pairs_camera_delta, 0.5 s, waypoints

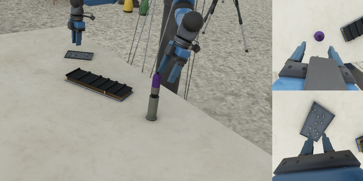R -322 -263 1762, -10 87 48, 62 43 -66, 30. L 117 -62 1260, -40 86 32, -37 -48 80, 75. Base. Camera 735, 9 -87 -48

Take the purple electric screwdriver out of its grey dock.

R: position x=+0 y=+0 z=+0 | L: position x=-46 y=+49 z=+8 grip=-15 | base forward=+0 left=+0 turn_left=+0.0
